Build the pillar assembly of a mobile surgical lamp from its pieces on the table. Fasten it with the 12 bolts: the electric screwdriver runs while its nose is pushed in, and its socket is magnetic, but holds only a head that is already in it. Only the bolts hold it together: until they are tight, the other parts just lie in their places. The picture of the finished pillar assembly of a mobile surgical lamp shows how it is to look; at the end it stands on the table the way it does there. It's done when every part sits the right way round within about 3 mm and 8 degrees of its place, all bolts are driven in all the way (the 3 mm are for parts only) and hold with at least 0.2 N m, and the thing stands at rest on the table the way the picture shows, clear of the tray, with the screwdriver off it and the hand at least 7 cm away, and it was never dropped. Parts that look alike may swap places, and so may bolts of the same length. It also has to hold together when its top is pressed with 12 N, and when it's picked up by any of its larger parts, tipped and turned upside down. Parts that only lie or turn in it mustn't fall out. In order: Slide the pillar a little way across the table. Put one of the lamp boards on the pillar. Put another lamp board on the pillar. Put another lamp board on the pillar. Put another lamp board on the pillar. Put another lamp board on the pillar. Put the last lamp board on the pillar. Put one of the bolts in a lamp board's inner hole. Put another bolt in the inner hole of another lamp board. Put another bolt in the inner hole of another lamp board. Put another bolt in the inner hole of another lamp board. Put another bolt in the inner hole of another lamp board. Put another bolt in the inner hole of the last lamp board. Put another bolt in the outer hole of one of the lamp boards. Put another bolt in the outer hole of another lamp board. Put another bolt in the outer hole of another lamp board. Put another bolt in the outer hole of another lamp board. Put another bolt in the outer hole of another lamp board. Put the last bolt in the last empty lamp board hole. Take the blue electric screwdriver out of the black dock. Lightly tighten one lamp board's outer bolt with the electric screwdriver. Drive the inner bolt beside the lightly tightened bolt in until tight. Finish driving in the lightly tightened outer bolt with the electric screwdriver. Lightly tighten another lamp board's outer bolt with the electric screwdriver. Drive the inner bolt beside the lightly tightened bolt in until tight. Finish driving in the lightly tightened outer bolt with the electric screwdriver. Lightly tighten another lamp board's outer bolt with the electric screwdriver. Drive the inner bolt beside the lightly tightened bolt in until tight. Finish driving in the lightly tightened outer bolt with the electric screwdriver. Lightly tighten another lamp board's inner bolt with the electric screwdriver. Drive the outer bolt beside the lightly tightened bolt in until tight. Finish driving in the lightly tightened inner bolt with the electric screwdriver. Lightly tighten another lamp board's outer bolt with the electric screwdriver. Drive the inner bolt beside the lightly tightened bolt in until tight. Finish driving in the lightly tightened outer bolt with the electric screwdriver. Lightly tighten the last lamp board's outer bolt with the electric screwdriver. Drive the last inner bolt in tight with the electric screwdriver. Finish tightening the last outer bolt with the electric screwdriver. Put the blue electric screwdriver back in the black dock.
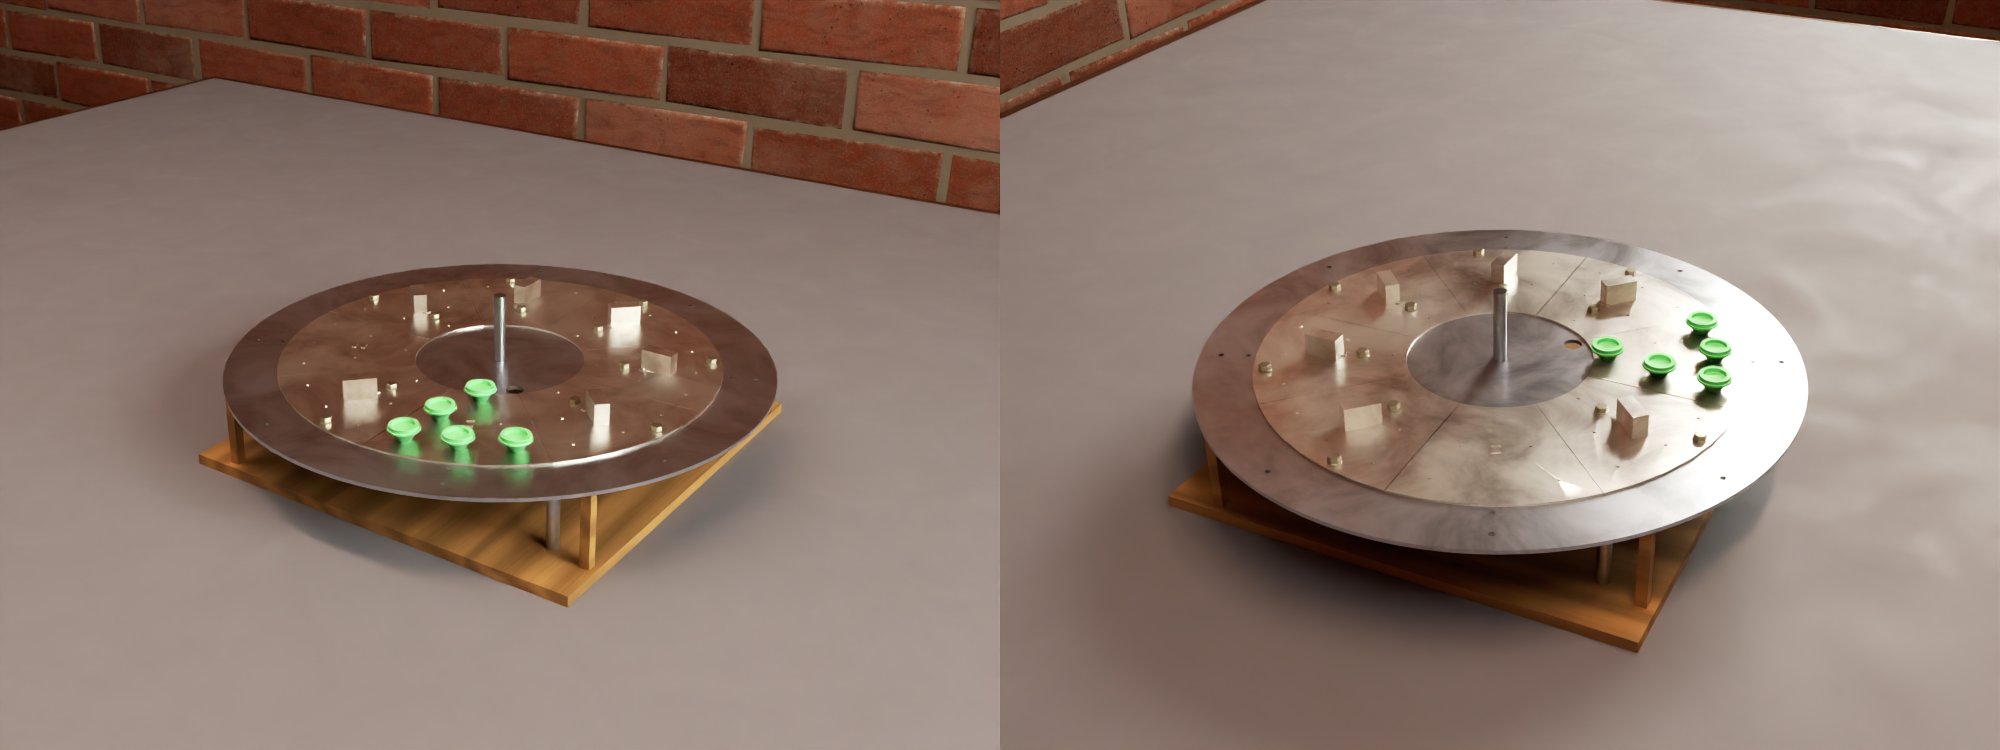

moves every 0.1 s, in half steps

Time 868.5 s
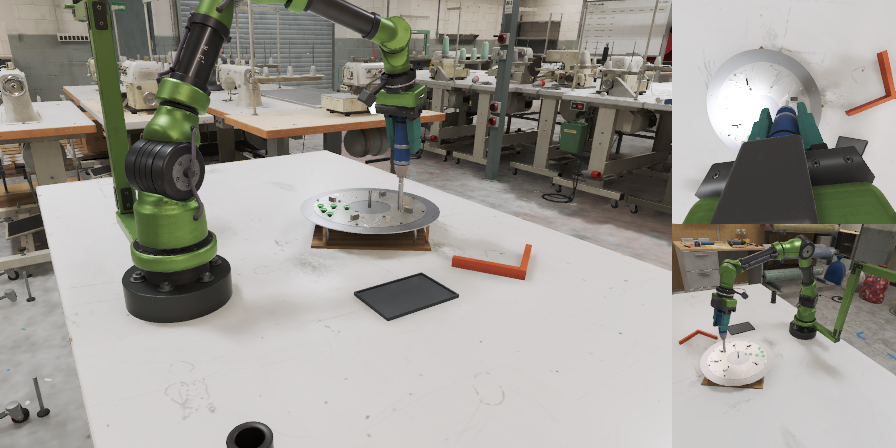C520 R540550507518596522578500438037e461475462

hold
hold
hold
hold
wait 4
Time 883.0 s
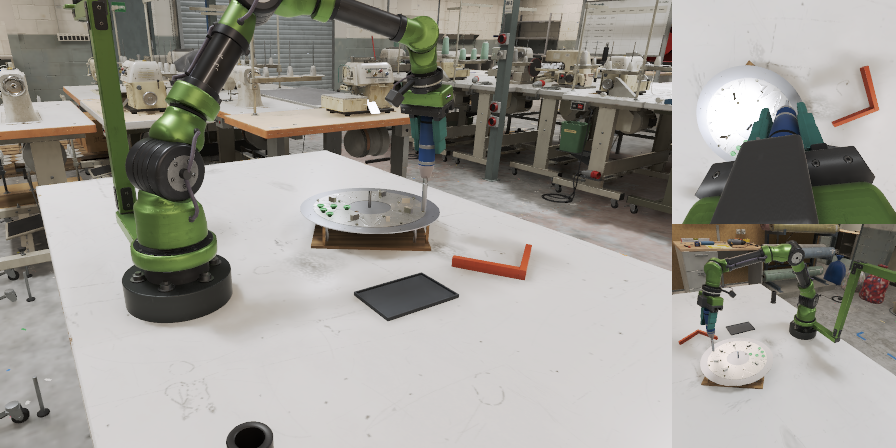C520 R552550506518596522578500438037e471481466

R497508499
R498512501
R498512501
R501514502
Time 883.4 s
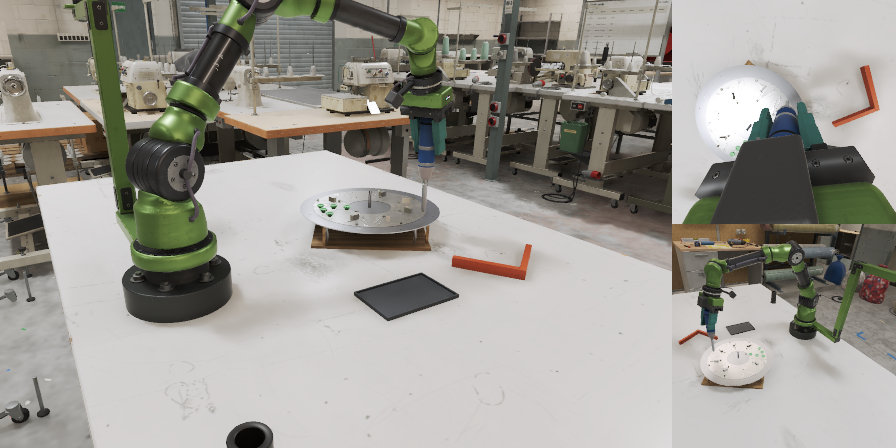C520 R552551506518596521578499438037e471481466

R501514502501500502500
R500512500
R498510501
hold
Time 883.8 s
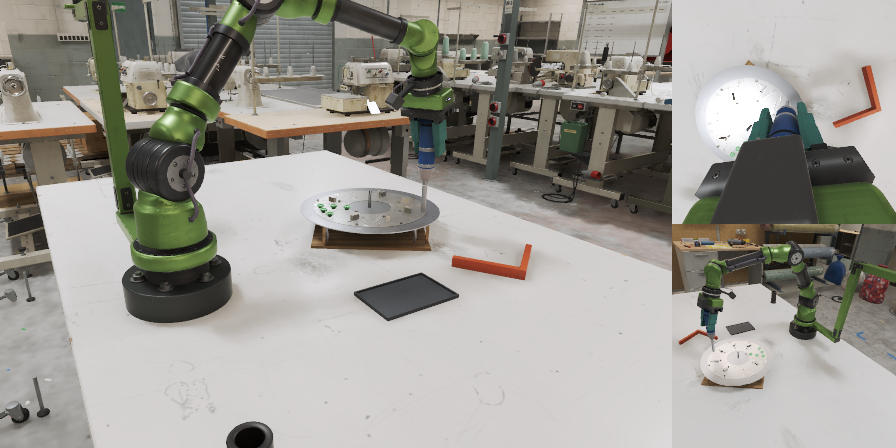C520 R552551506517596522578500438037e471481466

R497512499
hold
hold
R497512499
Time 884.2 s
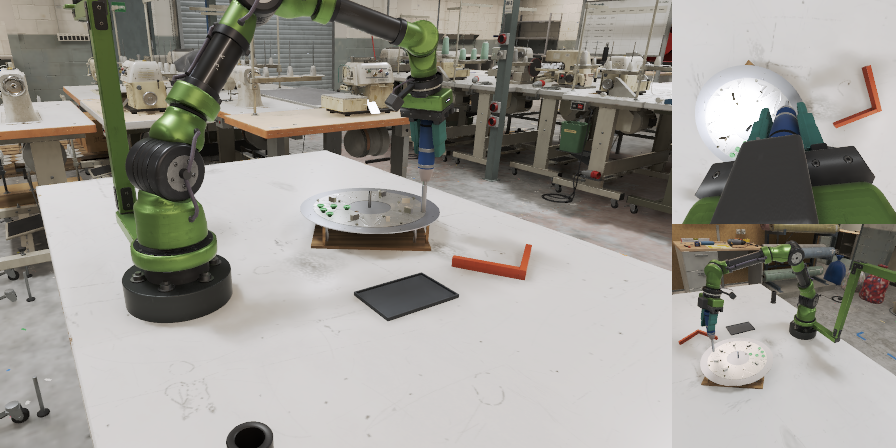C520 R552552506518596522578500438037e471481466

hold
hold
hold
hold
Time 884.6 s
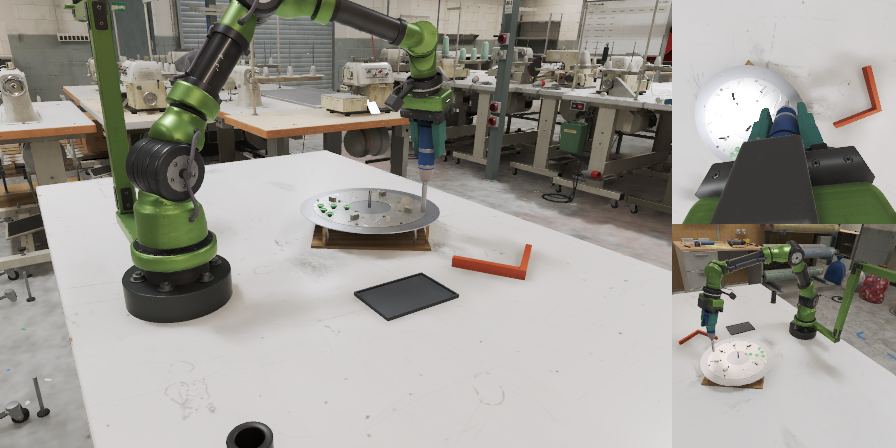C520 R552552506518596522578500438037e471481466

hold
hold
hold
hold
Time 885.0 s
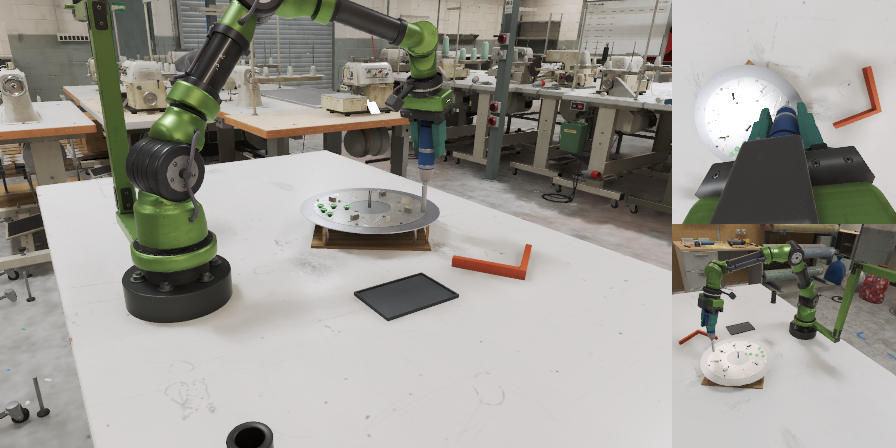C520 R552552506518596522579500438037e471481466

hold
hold
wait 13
R497508499
R497500499
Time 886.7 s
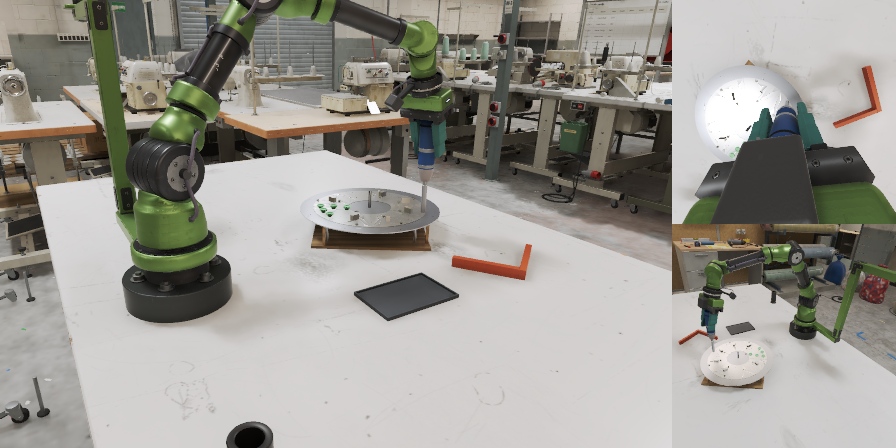C520 R552552506518596522579500438037e471481466

R497496499
R498496501
hold
R500496500
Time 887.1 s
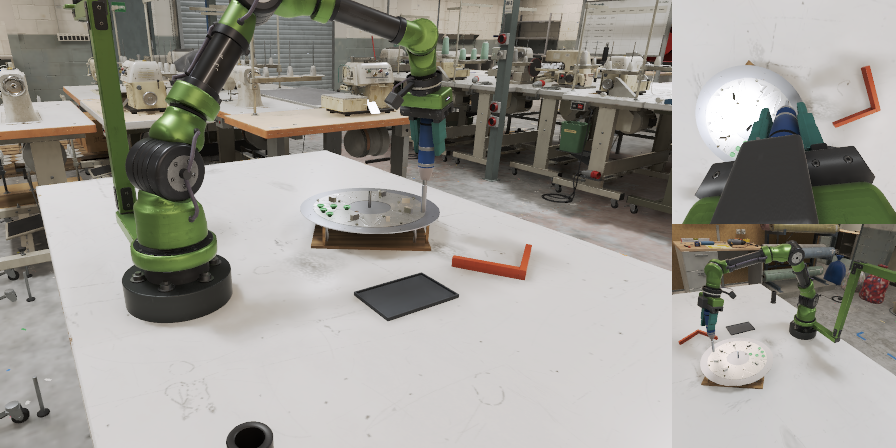C520 R552551506518596522578499438037e471481466

R499494498
hold
R498492496
R500492500
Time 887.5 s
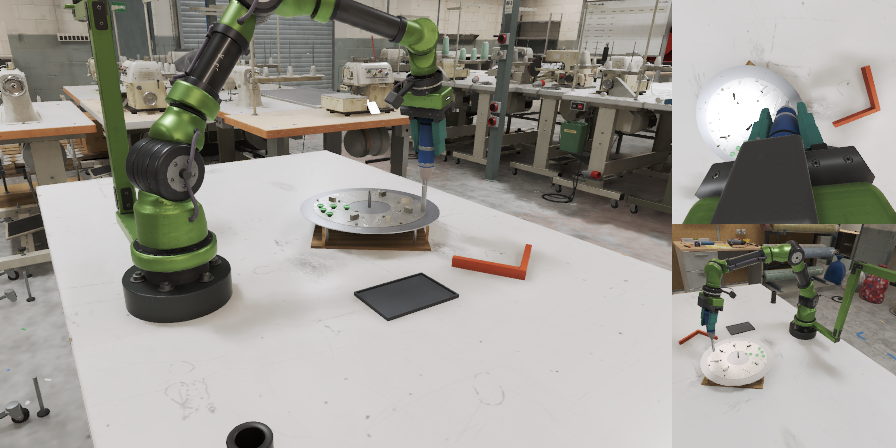C520 R552550506517596522578500438037e471481466

hold
R502498499
hold
R498498501
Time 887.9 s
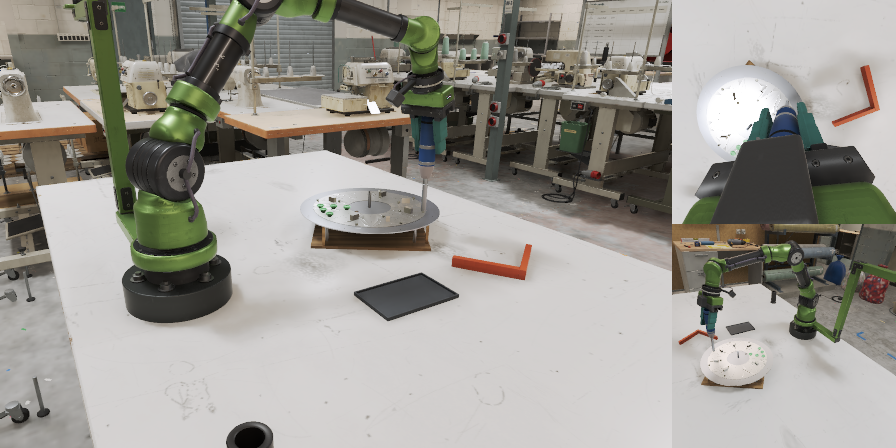C520 R553550506517596522578500438037e471481466

R496498502
hold
R500496500
hold
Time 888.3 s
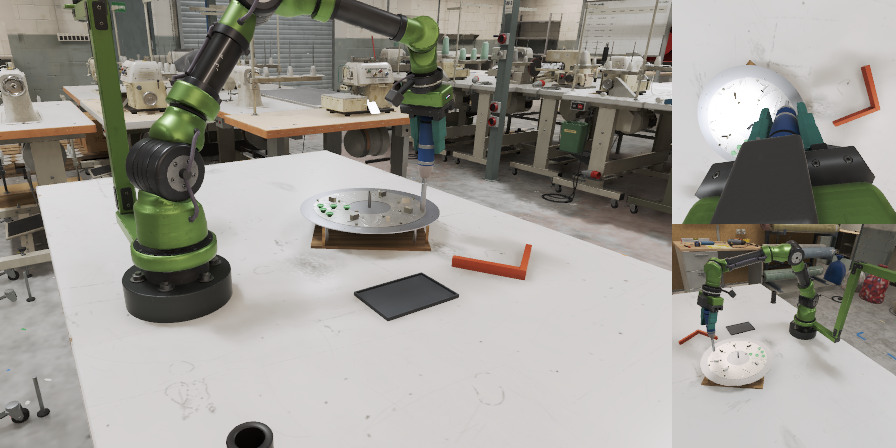C520 R552550506517596522578500438037e471481466

R502496499
hold
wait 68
R500496500
R498490501
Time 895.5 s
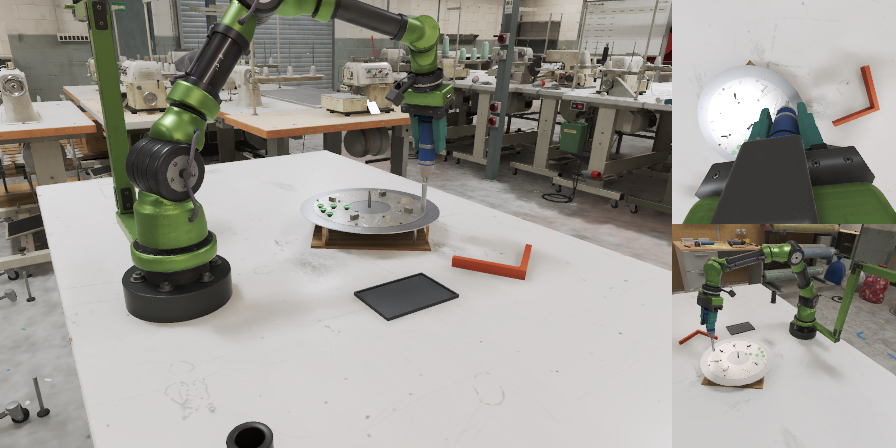C520 R552550506517596522578500438037e471481466

R499486503
R495482513
R493482526
R487488542
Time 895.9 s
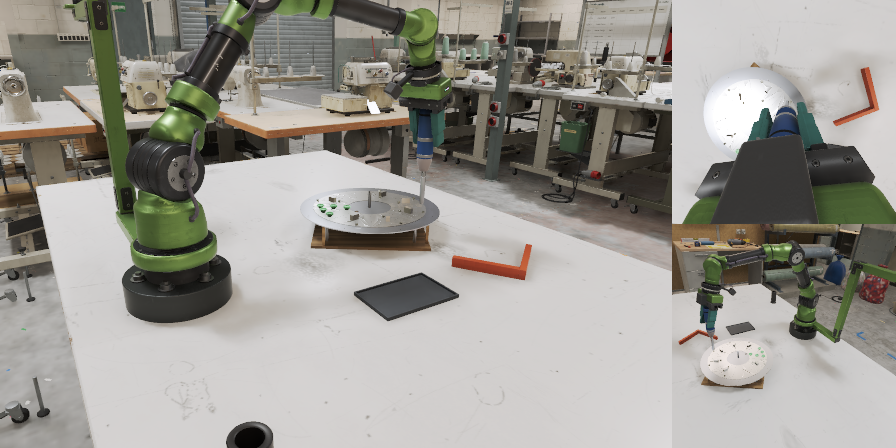C520 R551546509517596522579500438037e471481466

R484496554
R483500562
R484500563
R485500561
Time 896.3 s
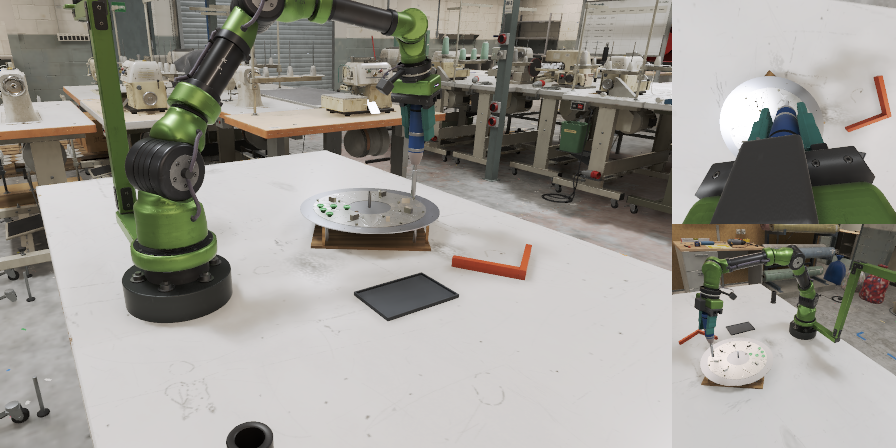C520 R548546522517596521578500438037e471484472

R486500554
R489500537
R494502519
R498500505
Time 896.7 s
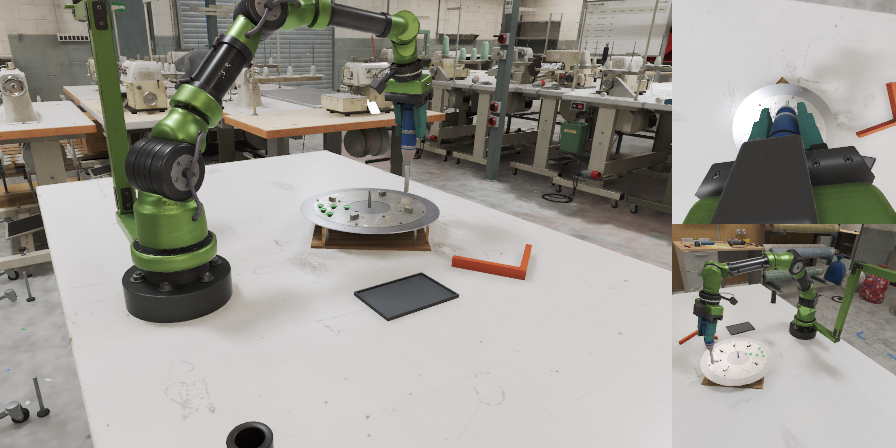C520 R546547530517596521578500438037e471487475

hold
hold
hold
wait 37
R496498497
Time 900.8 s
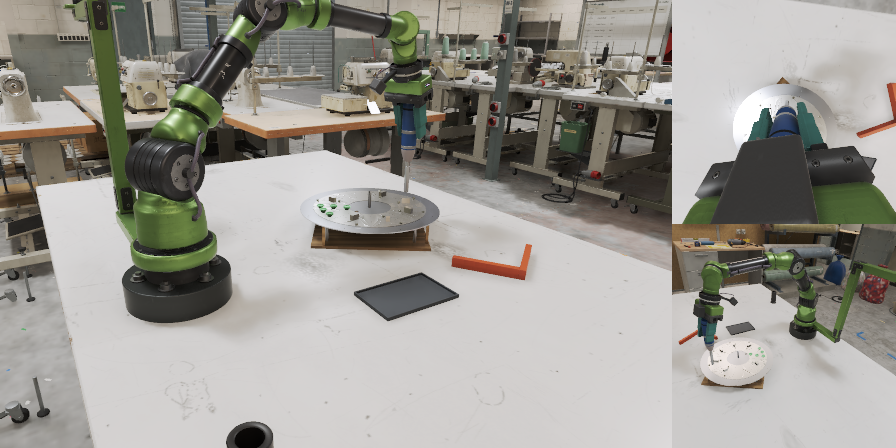C520 R546547531517596522579500438037e471487475

R493496495
R484494486
R472492474
R464496468
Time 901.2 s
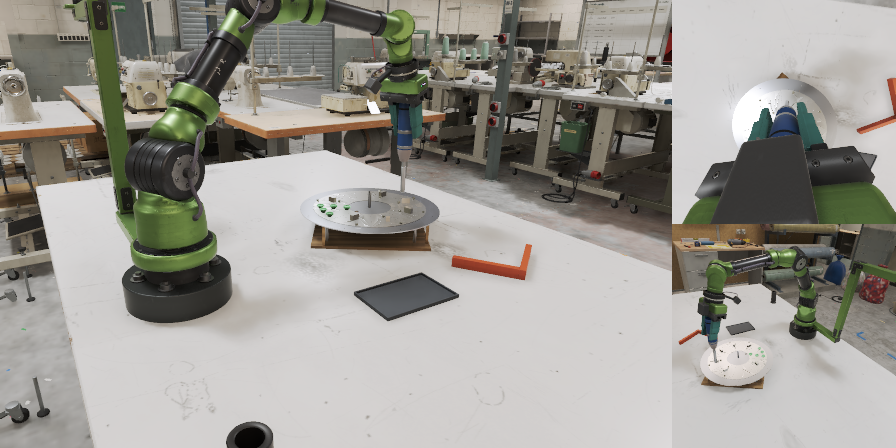C520 R542546527517596522578500438037e467483473

R464498468e463472478
R473500477
R486502489
R496502495
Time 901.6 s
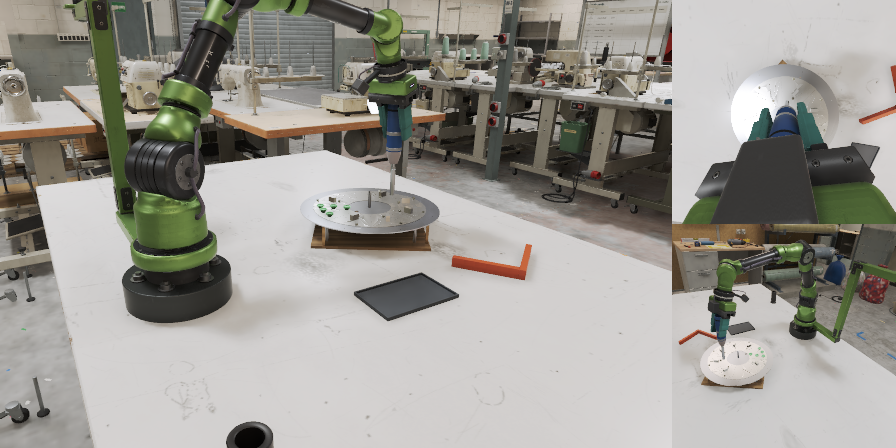C520 R537547522517596522578500438037e461479469

R496500497
hold
hold
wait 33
R504498500499500503500
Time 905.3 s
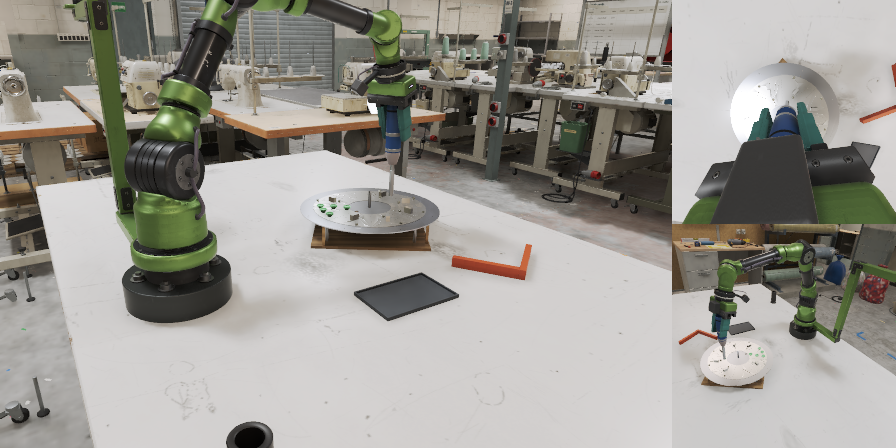C520 R536547522517596522578500438037e461479469

R514500497500500509500
R527502496501500515500
R540502496502500521500
R547506495502500528500
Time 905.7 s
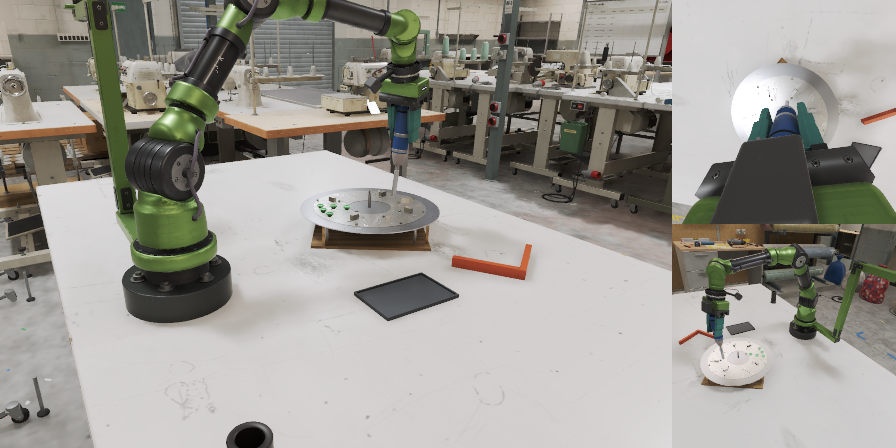C520 R542547522506597522578509438037e470484471

R548510494502500530500
R540512496502500526500
R530512497503500519500
R519510497502502513500
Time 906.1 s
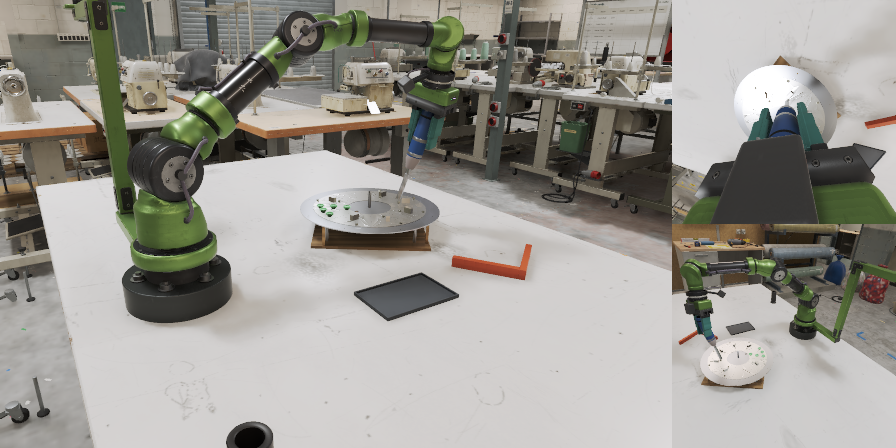C520 R550550520487597523575525438037e488498472

R508506498
R502502499500500500500
R498500501
hold
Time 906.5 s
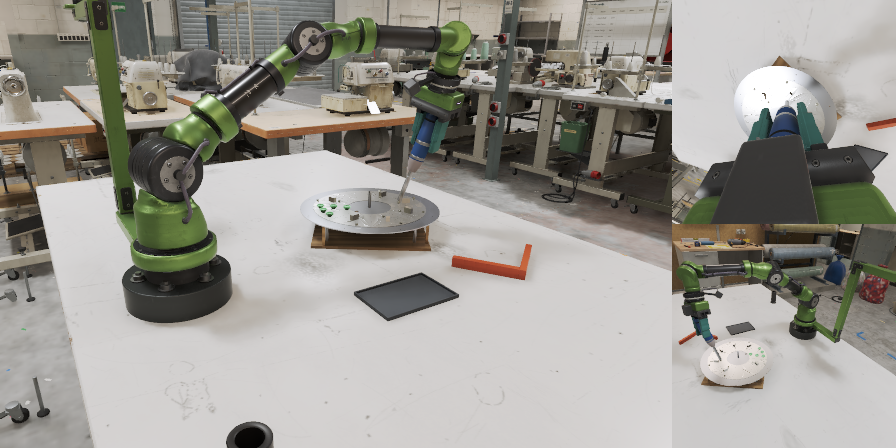C520 R551552520485596523574526438037e490500472

R500498500
hold
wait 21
R500502500
R500506500
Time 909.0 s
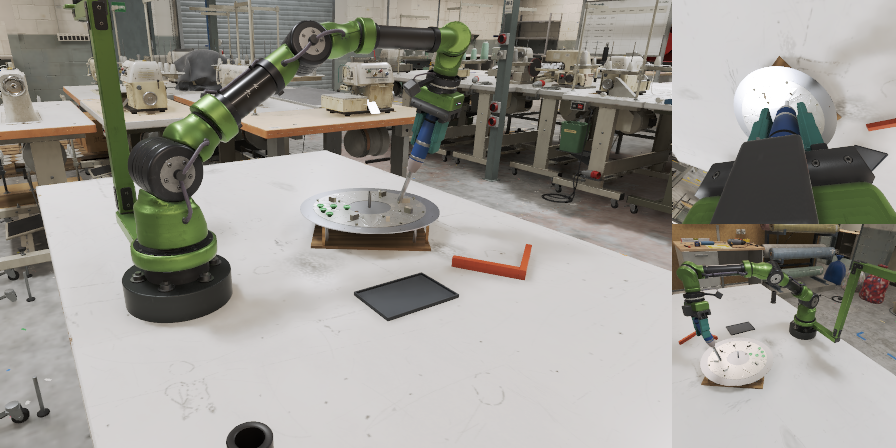C520 R551552520485596523574526438037e490500472

R500506500
hold
hold
hold
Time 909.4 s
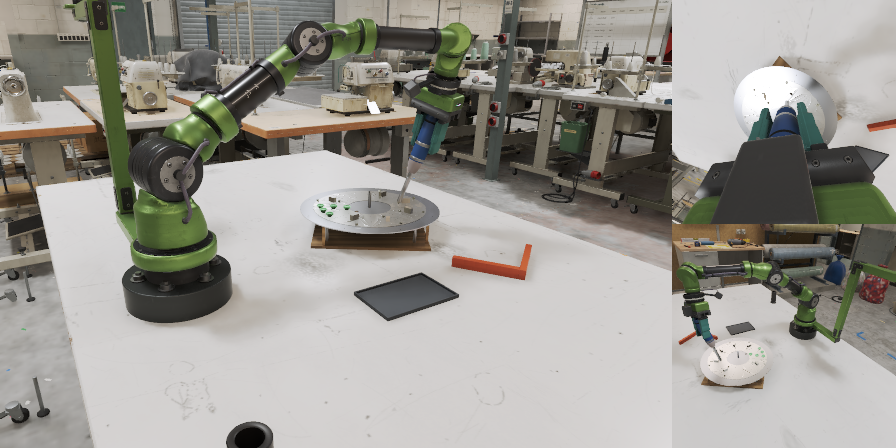C520 R551552520485596523574527438037e490501472

hold
hold
hold
hold
hold
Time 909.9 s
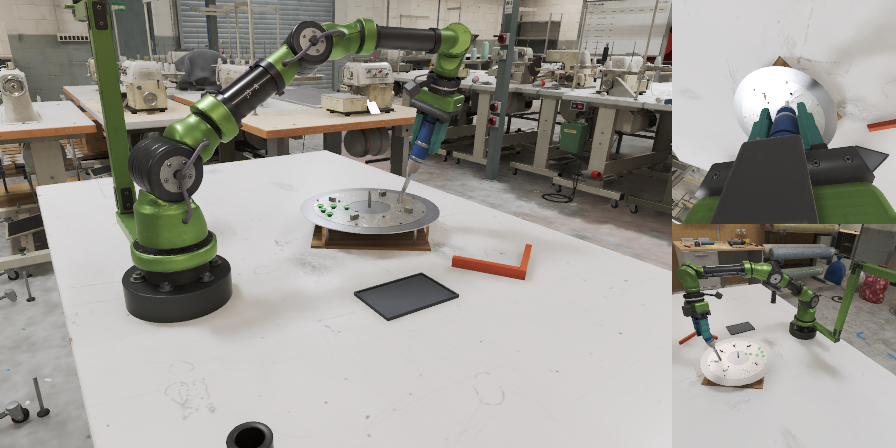C520 R551552520485596523574527438037e490501472

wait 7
R500500500
hold
R497500499
hold
R495500498
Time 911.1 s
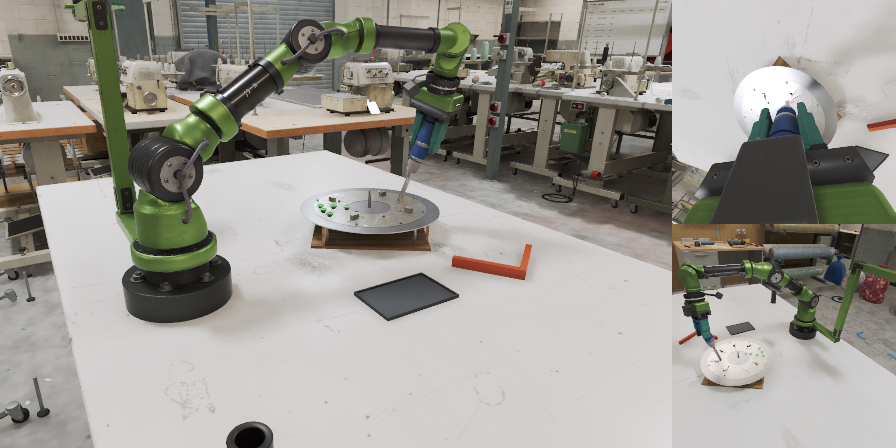C520 R551552520485596523574526438037e490500472

R488498499499500494500
R482496500497500486500
R476492501497500481500
R475492499499500480500
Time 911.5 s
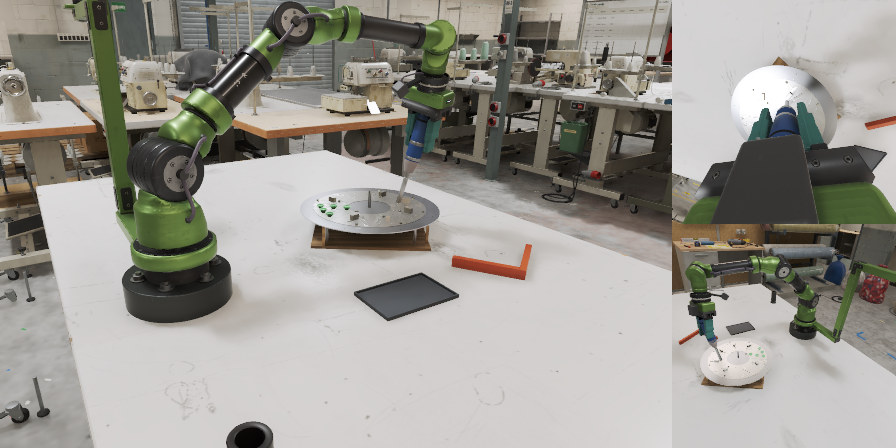C520 R548552520495597523576519438037e481492473

R473492500499500480500
R473492500497500481500
R472494502497498481500
R472494502497500481500
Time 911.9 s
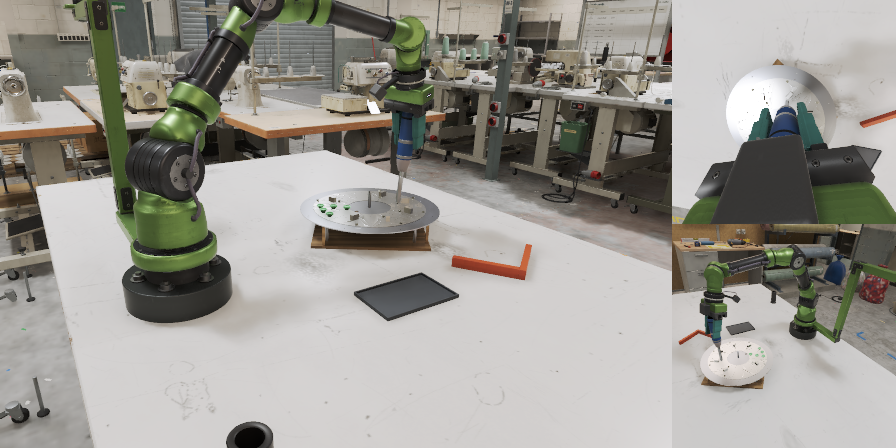C520 R542550520511597522578506438037e469483471

R480496501498500487500
R491496500
hold
R501498502
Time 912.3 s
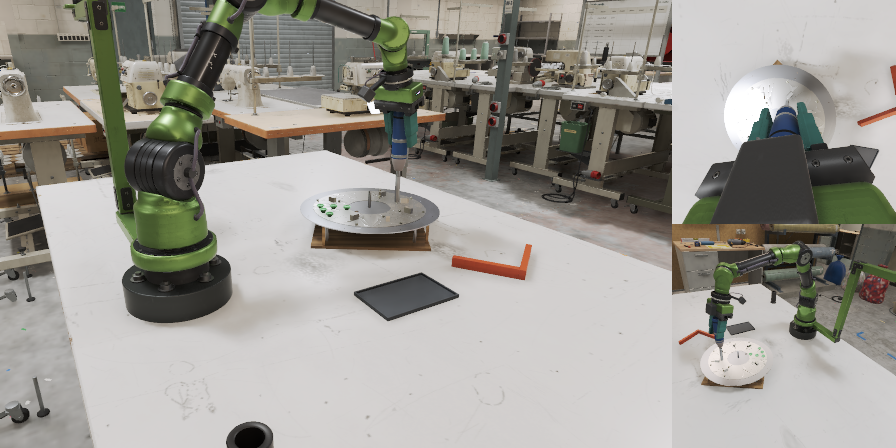C520 R540550521516596522578501438037e464480470

R503498501500500500500
R504498500
hold
R500500500
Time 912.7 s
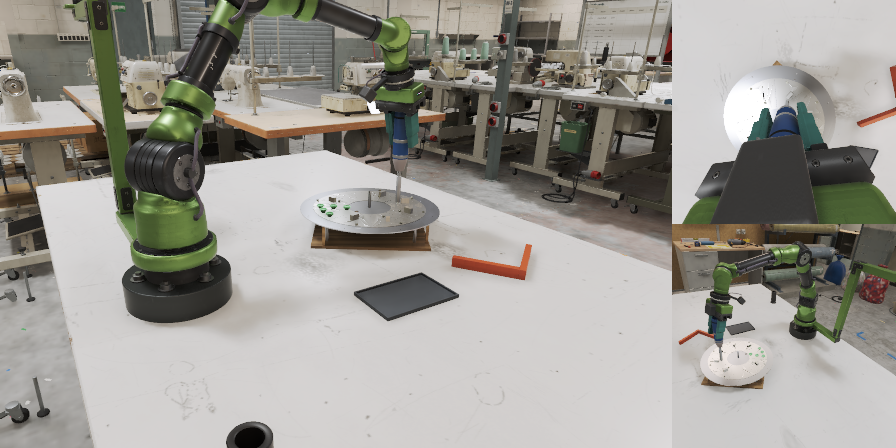C520 R540550521516596521578501438037e465480470

R498500501
R498498501499500498500
hold
hold
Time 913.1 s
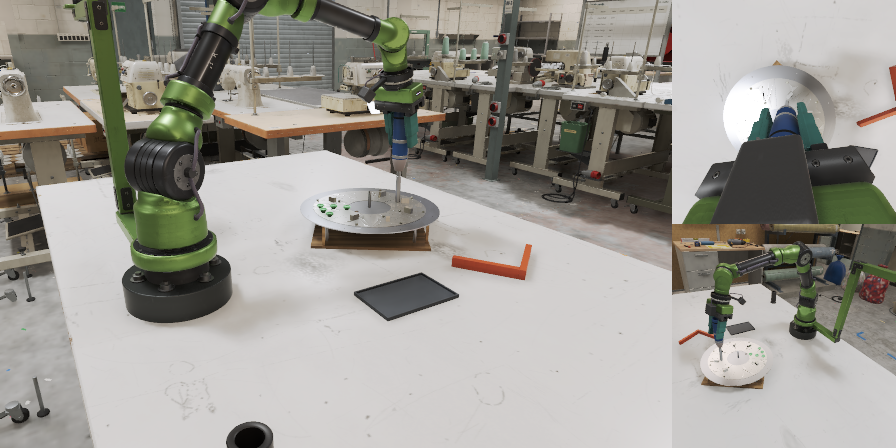C520 R540550521517596521578500438037e464480470

hold
hold
hold
hold
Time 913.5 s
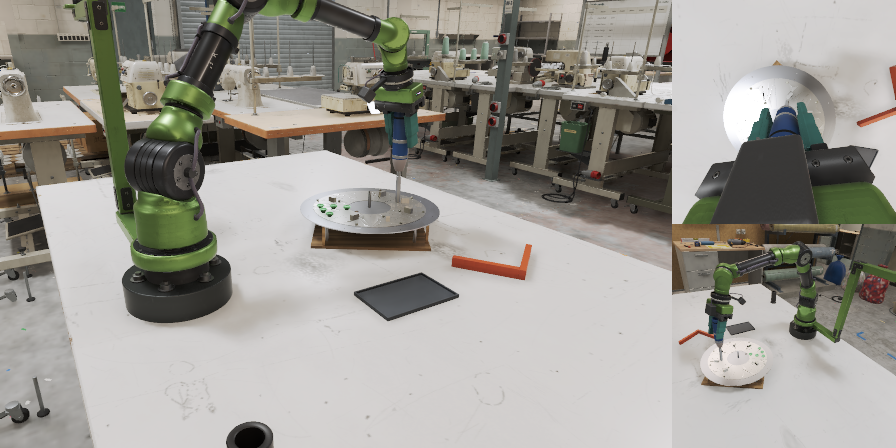C520 R540550521517596521578500438037e464480470

hold
hold
hold
hold
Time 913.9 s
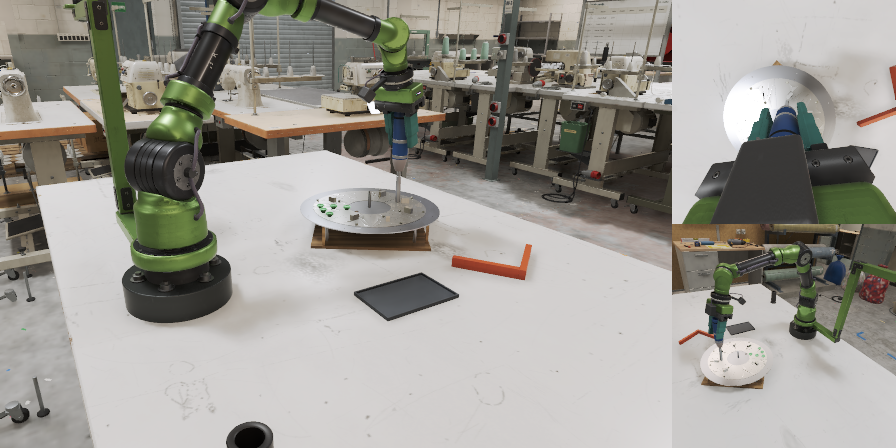C520 R540550521517596521578500438037e464480470

hold
R500500500
hold
hold
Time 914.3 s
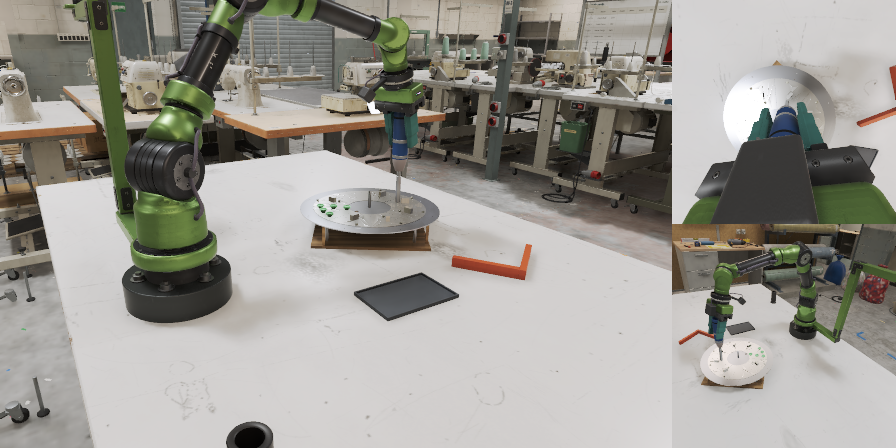C520 R540550521517596521578500438037e464480470

R498502501
R498506501
R500508500
R500512500
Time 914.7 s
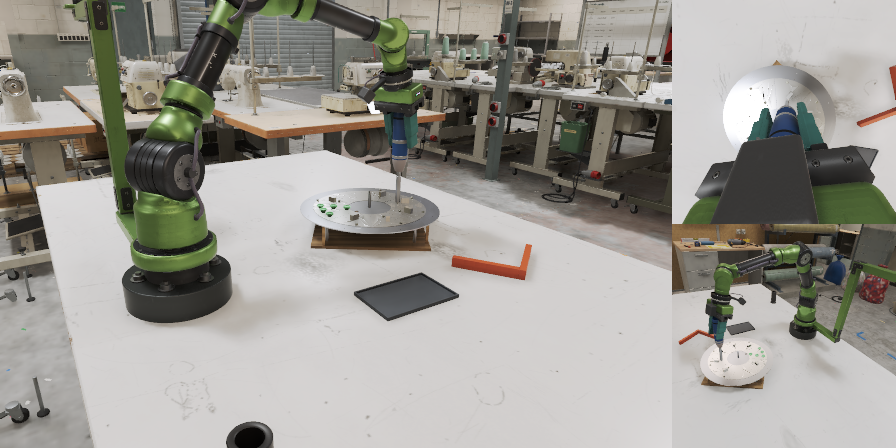C520 R540551521517596521578500438037e464480470

R500512500
R500512500
hold
hold
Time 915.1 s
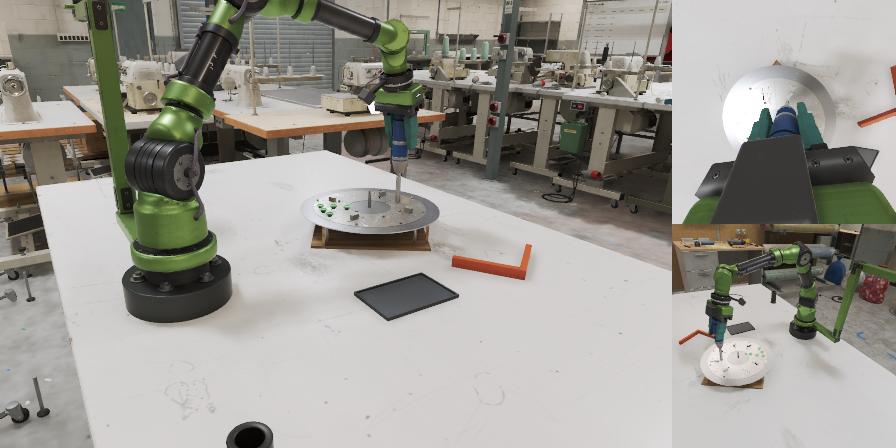C520 R540551521517596521578500438037e464480470

hold
hold
hold
hold
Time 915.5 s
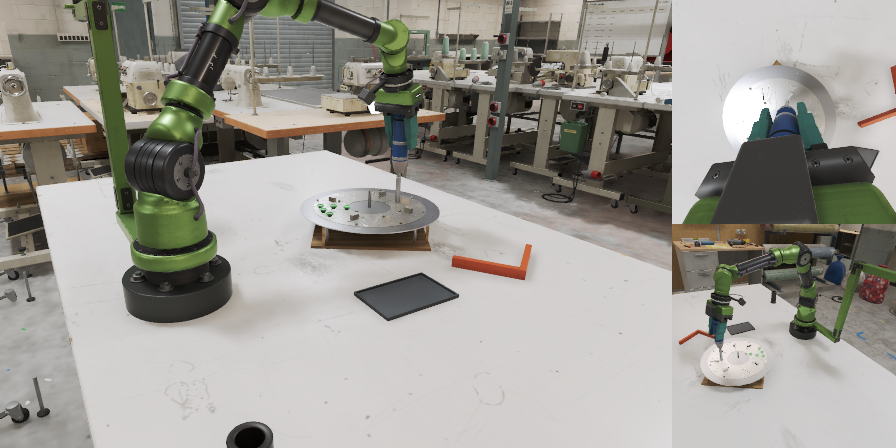C520 R540551521517596521578500438037e464480470

hold
hold
hold
hold
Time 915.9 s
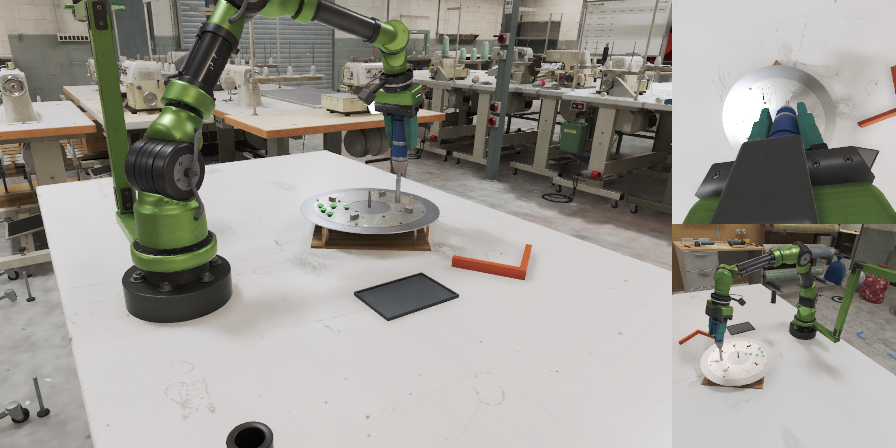C520 R540551521517596521578500438037e464480470

hold
R500504500
R500500500
R498500501
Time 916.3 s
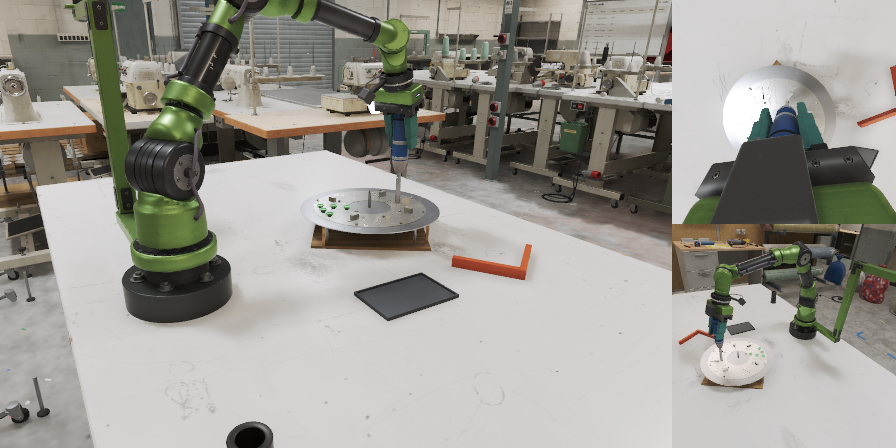C520 R540551521517596521578500438037e464480470

R498500501
R500500500
R500498500
hold
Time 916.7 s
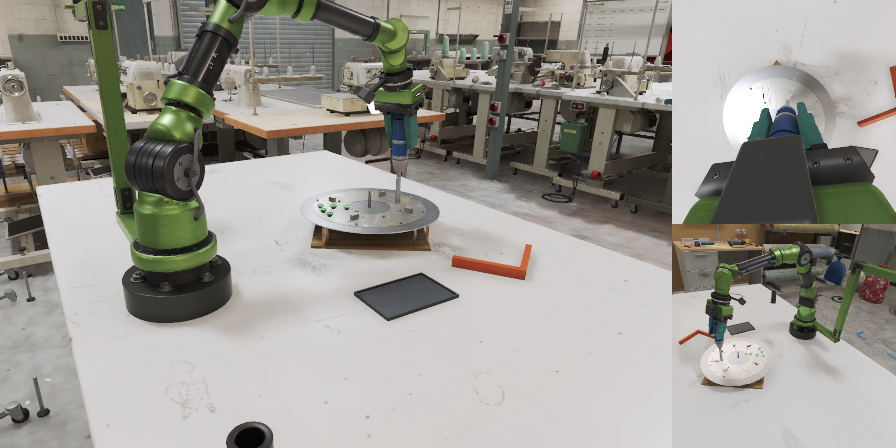C520 R540551521517596521578500438037e464480470

hold
hold
hold
hold
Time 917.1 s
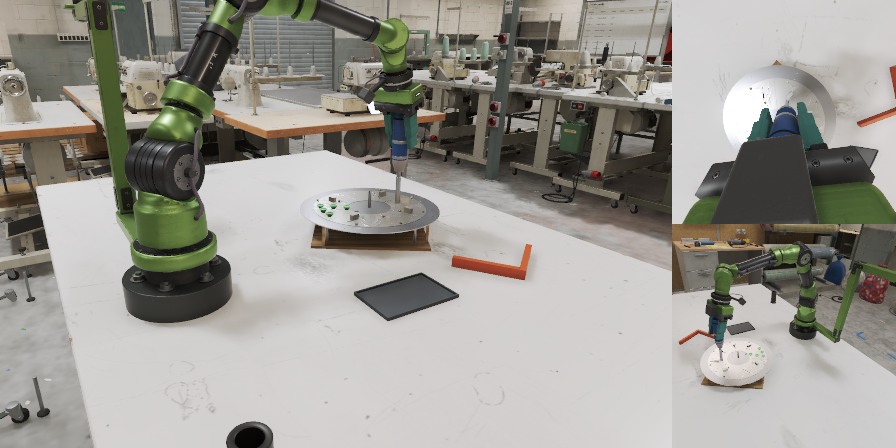C520 R540551521517596521578500438037e464480470

hold
hold
hold
hold
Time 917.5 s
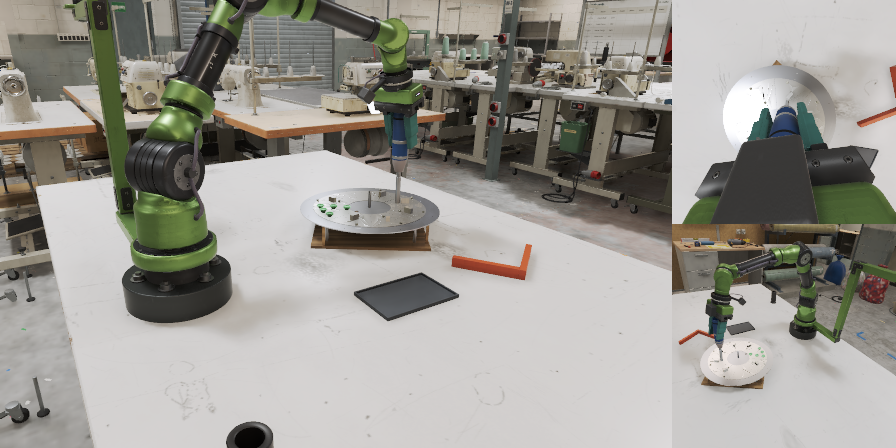C520 R540551521517596521578500438037e464480470

hold
hold
hold
hold
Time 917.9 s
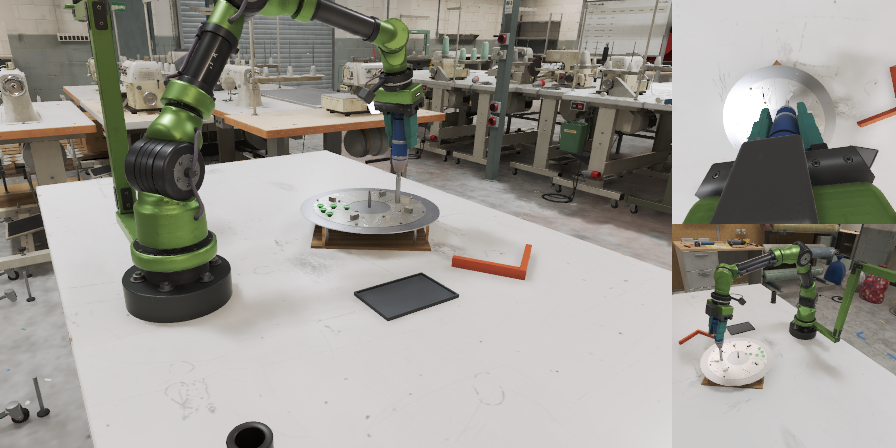C520 R540551521517596521578500438037e464480470

hold
hold
hold
hold
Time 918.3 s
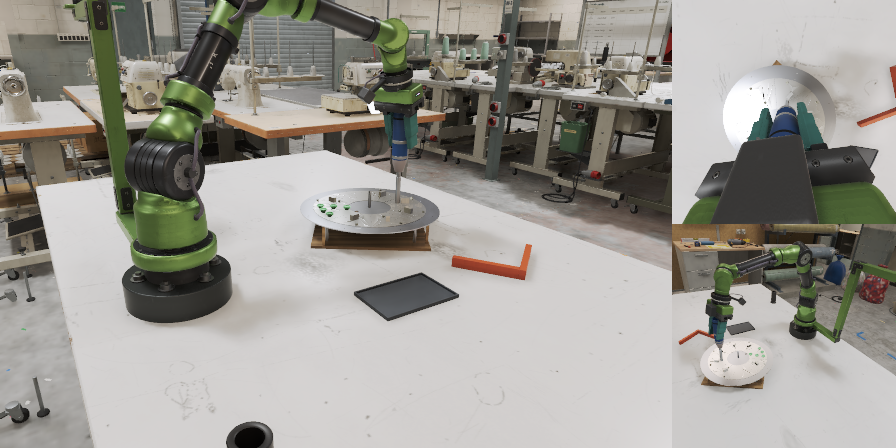C520 R540551521517596521578500438037e464480470

R500496500
R500494500
hold
R499492498
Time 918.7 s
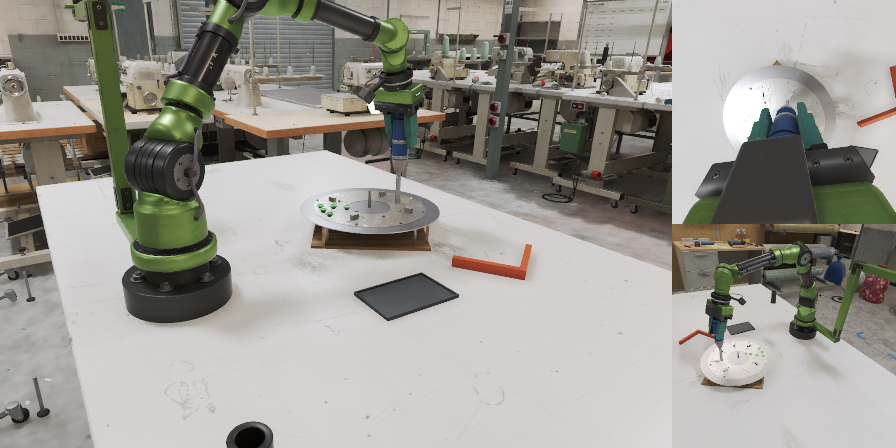C520 R540551521517596521578500438037e464480470

hold
R500496500
hold
R502498499
